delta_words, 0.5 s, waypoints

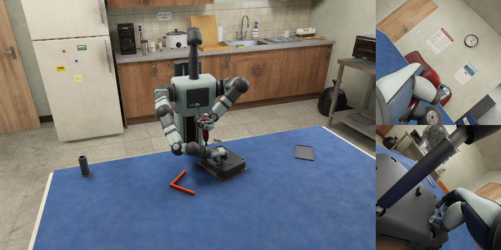R 161 785 1162, 45 88 12, 85 -47 23, 0, tips 14 30 91, 16 49 92, 5 37 62, -8 34 55. L 51 576 1170, -48 -28 -83, -87 6 49, 0, tips 19 -22 102, 17 -29 99, 4 -39 70, -9 -35 65. Base. Camera 1615, -1 44 90, 100 3 0

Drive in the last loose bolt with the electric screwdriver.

R right 0t500500500i500500500m500500499r500500500 L right 1 down 6 tipaway 0 open 1t498479494i505521482m501503491r500501490 B500500500
